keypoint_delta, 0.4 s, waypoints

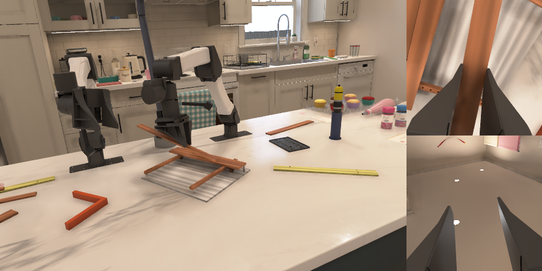R -259 180 694, 80 0 -60, 59 17 79, 51. L -73 297 870, 6 99 -11, -45 -7 -89, 26. Camera 412, -2 30 95, 100 7 0

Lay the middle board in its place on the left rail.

R498500499501501502496499494 L512548502569493515570476490
